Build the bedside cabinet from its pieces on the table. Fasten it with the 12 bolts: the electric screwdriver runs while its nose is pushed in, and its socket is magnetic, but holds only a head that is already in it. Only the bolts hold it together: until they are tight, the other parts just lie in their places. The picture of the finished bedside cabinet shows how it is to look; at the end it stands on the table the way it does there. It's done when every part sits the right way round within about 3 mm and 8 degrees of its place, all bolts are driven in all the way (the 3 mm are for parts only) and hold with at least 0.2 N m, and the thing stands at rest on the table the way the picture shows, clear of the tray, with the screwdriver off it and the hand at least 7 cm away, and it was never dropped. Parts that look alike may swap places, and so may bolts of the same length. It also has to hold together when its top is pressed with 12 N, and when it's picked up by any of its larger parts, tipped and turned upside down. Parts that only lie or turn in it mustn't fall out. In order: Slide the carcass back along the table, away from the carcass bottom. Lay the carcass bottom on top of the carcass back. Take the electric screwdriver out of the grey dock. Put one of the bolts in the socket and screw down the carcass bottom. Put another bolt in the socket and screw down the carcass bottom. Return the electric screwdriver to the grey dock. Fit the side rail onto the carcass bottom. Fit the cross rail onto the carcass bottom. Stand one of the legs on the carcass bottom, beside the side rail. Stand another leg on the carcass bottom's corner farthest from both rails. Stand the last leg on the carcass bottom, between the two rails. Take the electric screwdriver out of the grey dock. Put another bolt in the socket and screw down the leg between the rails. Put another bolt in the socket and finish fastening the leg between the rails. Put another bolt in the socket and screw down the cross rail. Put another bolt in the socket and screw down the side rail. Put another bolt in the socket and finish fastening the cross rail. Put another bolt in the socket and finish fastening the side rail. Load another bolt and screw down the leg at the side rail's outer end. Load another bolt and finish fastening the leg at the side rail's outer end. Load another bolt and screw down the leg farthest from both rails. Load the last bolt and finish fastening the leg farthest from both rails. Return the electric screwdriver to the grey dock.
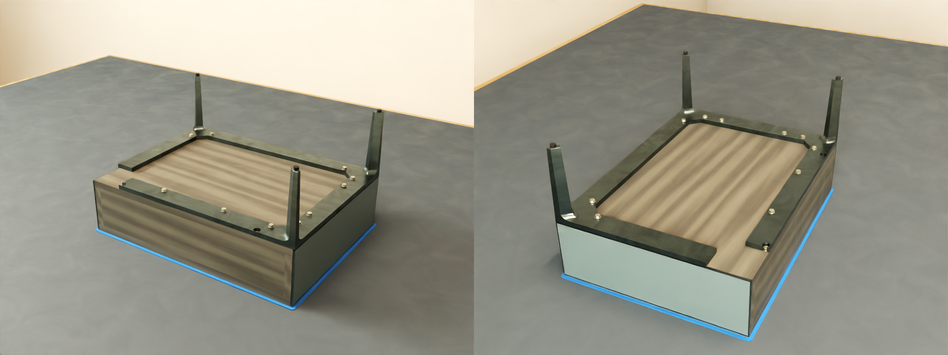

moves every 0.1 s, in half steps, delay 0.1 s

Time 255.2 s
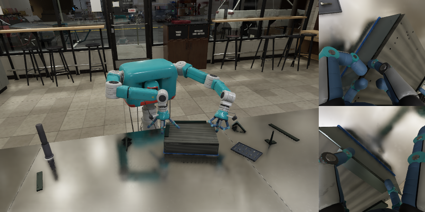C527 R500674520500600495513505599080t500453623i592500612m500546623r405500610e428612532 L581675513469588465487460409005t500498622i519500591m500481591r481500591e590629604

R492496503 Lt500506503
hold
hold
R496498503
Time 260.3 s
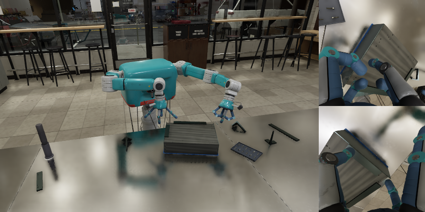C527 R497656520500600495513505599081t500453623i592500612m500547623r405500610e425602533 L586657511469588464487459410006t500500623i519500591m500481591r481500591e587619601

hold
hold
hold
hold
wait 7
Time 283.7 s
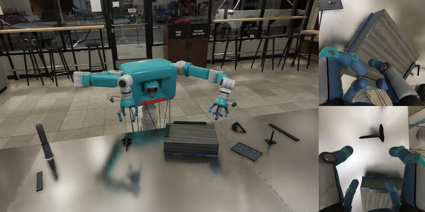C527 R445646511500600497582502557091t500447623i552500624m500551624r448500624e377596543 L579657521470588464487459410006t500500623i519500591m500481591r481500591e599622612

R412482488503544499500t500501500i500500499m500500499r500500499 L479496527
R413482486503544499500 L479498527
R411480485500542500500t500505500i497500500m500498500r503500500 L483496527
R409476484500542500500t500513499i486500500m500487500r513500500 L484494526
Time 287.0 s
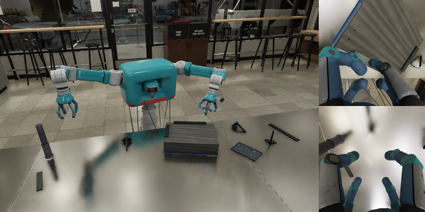C527 R373632497500600500582500443064t500461623i539500623m500539623r461500623e354595564 L569657537470588464487459410006t500500623i519500591m500481591r481500591e607622624

R560496471498490499500 L542496545500488500500 B484501549
R569496471498488499500 L545496548500488500500 B481502560
R569498475500488500500 L542496549500490500500 B480503571
R567498481499490502500 L539498547500490500500 B479504580
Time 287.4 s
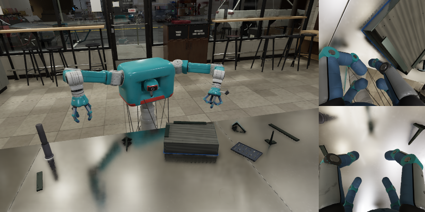C527 R404632485501600500593500463064t500461623i539500623m500539623r461500623e374595545 L586657568479588458508459409006t500500623i519500591m500481591r481500591e608621666

R557496489499492502500 L531498543500492500500 B478506585
R544496498500494500500 L520496535500494500500 B479508587
R529498501e518492496 L513496523500496500500 B481510585
R507498504 L506498505 B485512577
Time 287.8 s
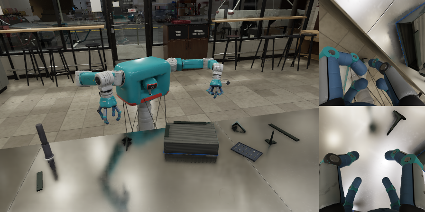C527 R439632483500600500599500485064t500461623i539500623m500539623r461500623e394594534 L597657605489588454529459414006t500500623i519500591m500481591r481500591e597620705

R481496506500502500500 L498496487500504500500 B490513566
R456498506500506500500 L490496468500508500500 B495515548
R427500507500512500500 L482498443502512501500 B497516525
R396498509501518498500 L474498419500516500500 B489517500
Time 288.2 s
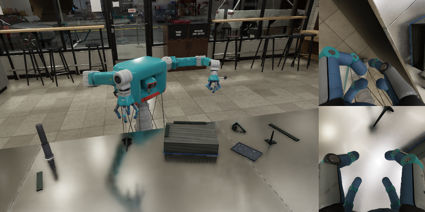C527 R453632485499600500600501495064t500461623i539500623m500539623r461500623e397594532 L599657621493588453537459417006t500500623i519500591m500481591r481500591e589621714

R375496514501520498500 L462494408501520498500 B475518482
R384492523499516497500 L454488429499518497500 B462515482
R429492519498510499500 L466492457498510499500 B452513478
R460496504500506500500 L479500467500504500500 B447511472
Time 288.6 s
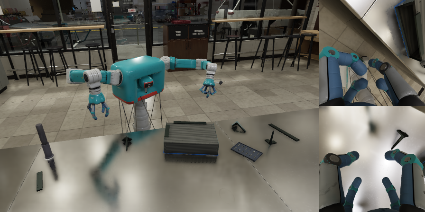C527 R401632502501600500596499471064t500461623i539500623m500539623r461500623e355595563 L576657599482588457515459410006t500500623i519500591m500481591r481500591e582623692

R462500498502504501500 L476500467500504500500 B447509469
R470498500500504500500 L479496480 B452506474
R497496494500500500500 L496496498498500499500 B461503482
R518498482501496503500 L511500508500496500500 B475502489
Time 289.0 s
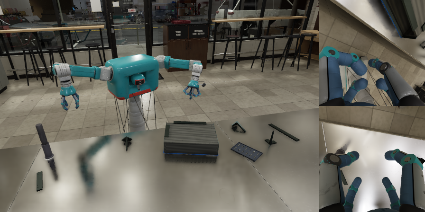C527 R362632526501600500590499457064t500461623i539500623m500539623r461500623e332595589 L549657596476588460502459409006t500500623i519500591m500481591r481500591e571623688

R532500478501494503500 L518500518500494500500 B490501500
R544498476500494500500 L525502522500494500500 B505501501
R527496487500496500500 B520501493
R489498503500502500500 L494498490502502501500 B532501478
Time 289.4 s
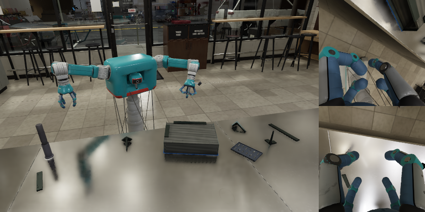C527 R364632527500600500591499460064t500461623i539500623m500539623r461500623e334595588 L549657602477588459504459409006t500500623i519500591m500481591r481500591e572623693

R453500516500508500500 L475498466502508501500 B543500463
R435498529500510500500 L463496458500510500500 B552498453
R446498526500510500500 L466498462500510500500 B559496452
R469498516 L478498477 B562495454
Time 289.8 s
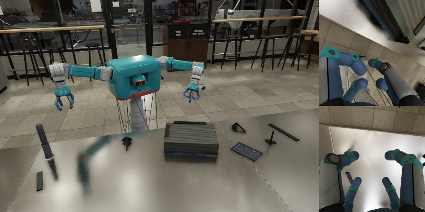C527 R356632522500600500587500450064t500461623i539500623m500539623r461500623e331595587 L548657577473588462495459409006t500500623i519500591m500481591r481500591e577623667

R490498502 L491498491 B562494458
R501496494500498500500 L500496504498498499500 B559492465
R515498481500496500500 L510496512498496499500 B552492477
R530498468500492500500 L523496521500492500500 B543491491
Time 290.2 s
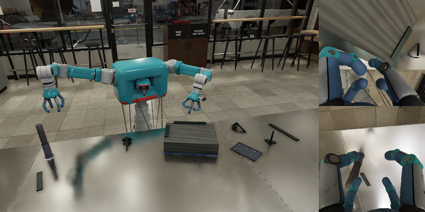C527 R343632514500600500576500435064t500461623i539500623m500539623r461500623e332595582 L542657533467588467478459411006t500500623i519500591m500481591r481500591e587623614

R540494462500490500500 L535494532500490500500 B532490503
R543494461500490500500 L536494535500490500500 B518489512
R540496467500490500500 L533494533500490500500
R532496478498492499500e522494471 L525494526500492500500
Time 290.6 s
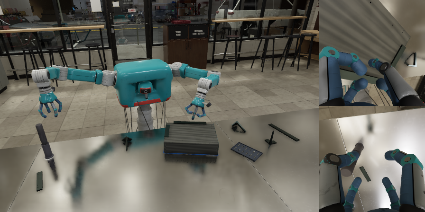C527 R349632499500600501578500437064t500461623i539500623m500539623r461500623e338595569 L548657524467589467480459411006t500500623i519500591m500481591r481500591e594622608

R509496496498498499500 L506498510500498500500
R485496512500504500500 L486498493500504500500
R479498518 L483494489
R486498513 L490496493500502500500
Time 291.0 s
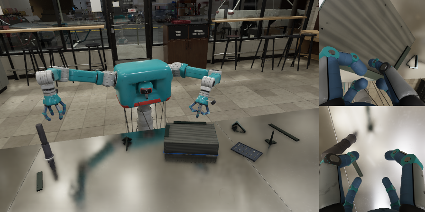C527 R355632494500600500581500441064t500461623i539500623m500539623r461500623e341595564 L552657528469588465485459410006t500500623i519500591m500481591r481500591e596623612

R494498508500502500500
R495498504 L496498498500502500500
hold
hold
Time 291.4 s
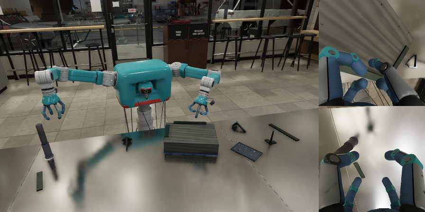C527 R354632496500600500580500440064t500461623i539500623m500539623r461500623e341595564 L551657527468588466484459410006t500500623i519500591m500481591r481500591e595623612

B500500500
hold
R500498500 L500498500
hold
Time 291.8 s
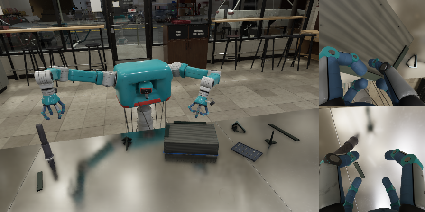C527 R354632495500600501580500440064t500461623i539500623m500539623r461500623e341595564 L552657527468588466484459410006t500500623i519500591m500481591r481500591e595623611

hold
hold
hold
hold
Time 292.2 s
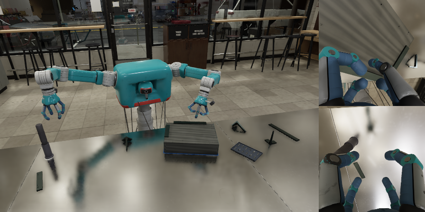C527 R354632496500600501580500440064t500461623i539500623m500539623r461500623e341595564 L552657527468588466484459410006t500500623i519500591m500481591r481500591e595623612

hold
hold
hold
hold
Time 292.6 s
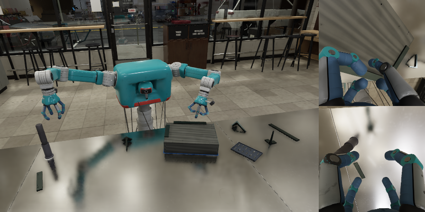C527 R354632496500600501580500440064t500461623i539500623m500539623r461500623e341595564 L552657527468588466484459410006t500500623i519500591m500481591r481500591e595623612

hold
hold
hold
hold
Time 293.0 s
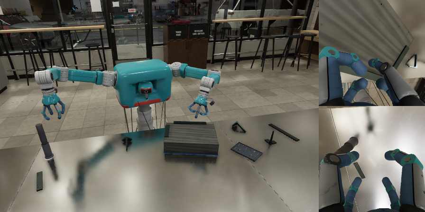C527 R354632496500600501580500440064t500461623i539500623m500539623r461500623e341595564 L552657527468588466484459410006t500500623i519500591m500481591r481500591e595623612

hold
hold
hold
hold
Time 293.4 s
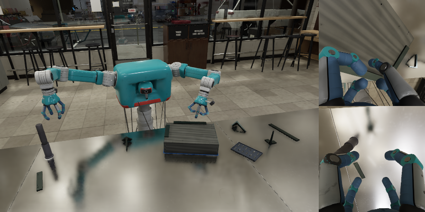C527 R354632496500600501580500440064t500461623i539500623m500539623r461500623e341595564 L552657527468588466484459410006t500500623i519500591m500481591r481500591e595623612

hold
hold
hold
hold
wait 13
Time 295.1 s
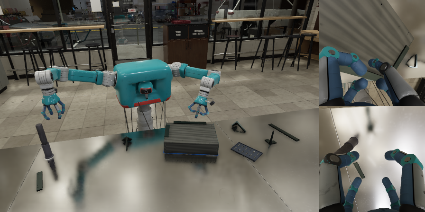C527 R354632496500600501580500440064t500461623i539500623m500539623r461500623e341595564 L552657527468588466484459410006t500500623i519500591m500481591r481500591e595623612

hold
hold
hold
hold
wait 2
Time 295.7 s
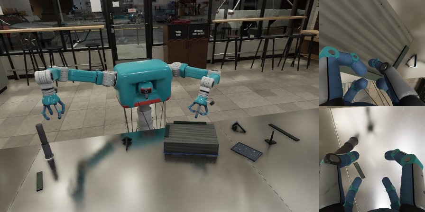C527 R354632496500600501580500440064t500461623i539500623m500539623r461500623e341595564 L552657527468588466484459410006t500500623i519500591m500481591r481500591e595623612

R495498502
R482500500
R464504495
R441508487
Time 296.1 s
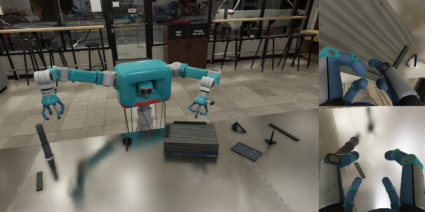C527 R351633495500600501580500440064t500461623i539500623m500539623r461500623e340595564 L552657527468588466484459410006t500500623i519500591m500481591r481500591e595623612

R425510484
R421508483
R430506486
R452502493497502501500
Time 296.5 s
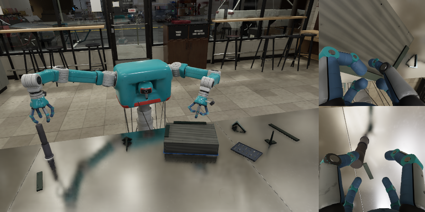C527 R336635492501600501580500440064t500461623i539500623m500539623r461500623e342597561 L552657527468588466484459410006t500500623i519500591m500481591r481500591e595623612

R471500499
hold
R497496501
hold
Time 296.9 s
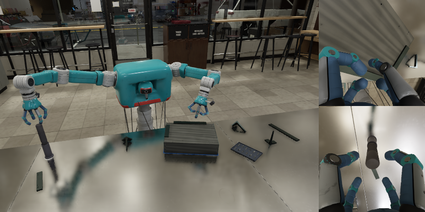C527 R330636491500600500580500439064t500461623i539500623m500539623r461500623e342597561 L552657527468588466484459410006t500500623i519500591m500481591r481500591e595623612

hold
hold
hold
hold
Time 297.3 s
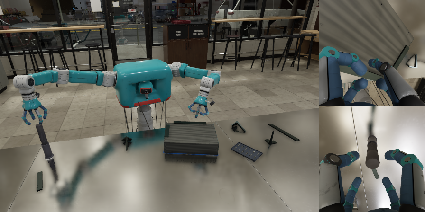C527 R331636491500600500580500439064t500461623i539500623m500539623r461500623e343597561 L552657527468588466484459410006t500500623i519500591m500481591r481500591e595623612

hold
hold
hold
hold
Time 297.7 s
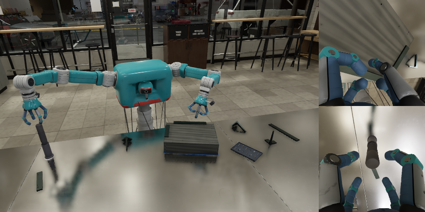C527 R331636491500600500580500439064t500461623i539500623m500539623r461500623e343597561 L552657527468588466484459410006t500500623i519500591m500481591r481500591e595623612

hold
hold
hold
hold
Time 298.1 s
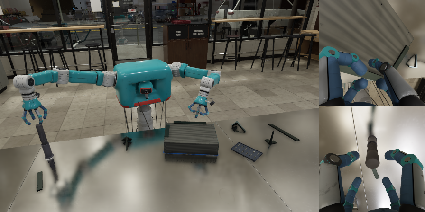C527 R331636491500600500580500439064t500461623i539500623m500539623r461500623e343597561 L552657527468588466484459410006t500500623i519500591m500481591r481500591e595623612

hold
hold
hold
hold
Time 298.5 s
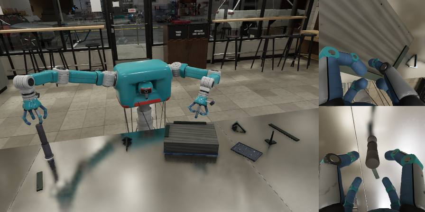C527 R331636491500600500580500439064t500461623i539500623m500539623r461500623e343597561 L552657527468588466484459410006t500500623i519500591m500481591r481500591e595623612

hold
hold
hold
hold
